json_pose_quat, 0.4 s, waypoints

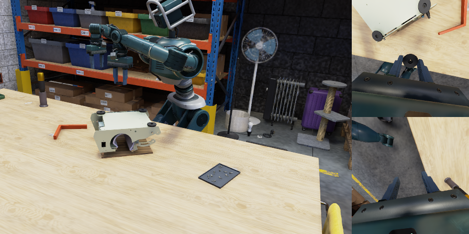R 408 -202 243, 0 -1 -100, 90 44 0, 58. L 409 201 243, 0 0 -100, 61 -79 0, 38. Base. Camera 870 1497 579, -48 -80 -35, -87 50 6
{"right": {"position": [0.408, -0.202, 0.243], "rotation": [0.001, 0.529, 0.848, -0.003], "gripper": 0.058}, "left": {"position": [0.409, 0.201, 0.243], "rotation": [0.002, -0.947, -0.320, 0.001], "gripper": 0.038}, "base": [0.000, 0.000, 0.000]}

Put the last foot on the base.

{"left": {"position": [0.483, 0.325, 0.206], "rotation": [0.002, -0.947, -0.321, 0.002], "gripper": 0.001}}
